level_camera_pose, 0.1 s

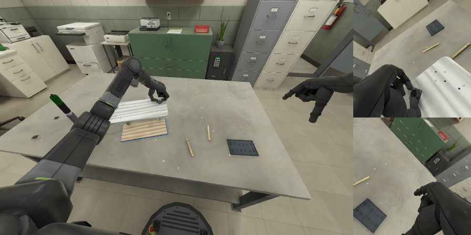R 423 276 312, 0 100 1, -11 -1 99, 71, tips 15 -12 123, 15 105 124, 6 43 74, -10 40 66, -21 39 60. L -98 415 524, 0 100 0, -99 0 -12, 8, tips 18 -31 107, 18 -63 108, 7 -44 68, -10 -41 60, -21 -40 55. Base. Head 9 43. Camera 1367, -1 72 69, 100 1 0
R606569328500600501489499599071t500500500i500500500m500500500r500500500l500500500 L476604381500600500401500488008t500500500i500500500m500500500r500500500l500500500 B500500500 E500500

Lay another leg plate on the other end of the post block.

Ri501500500m500501500 L476602381500600500401500488011t499503500i499496500m499500504r500501505l500500502
